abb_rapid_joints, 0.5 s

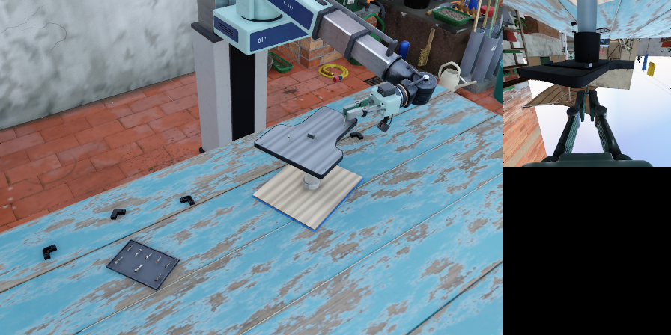R joints -7 78 110 110 -81 -105 -79, 669 -145 230, -18 -98 -8, 98 -18 -5, 6. Torso joints 665. Base. Camera 1346 -913 878, -63 43 -65, 56 83 0
MoveAbsJ [-6.6,77.6,110.0,109.6,-81.3,-105.4,-78.5], vmax, fine, tool0;
g_MoveTo 6.4;
Set_torso [665.0];
Set_base [0.0,0.0,0.0];

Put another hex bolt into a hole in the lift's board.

MoveAbsJ [-6.6,77.2,111.5,111.1,-81.0,-105.3,-78.0], vmax, fine, tool0;
g_MoveTo 6.3;
